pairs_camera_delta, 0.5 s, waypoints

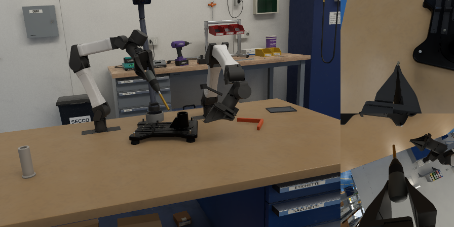R -87 -161 1426, 51 62 -60, 86 -38 34, 37. L 152 29 1339, -54 84 -5, 1 7 100, 1. Camera 1251, -6 -96 -26

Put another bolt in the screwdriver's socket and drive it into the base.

R: position x=+0 y=+0 z=+0 rotation rx=+0.0 ry=+0.1 rz=+0.0 grip=-10 | L: position x=-100 y=-12 z=+20 rotation rx=-1.2 ry=+11.6 rz=+8.6 grip=-1
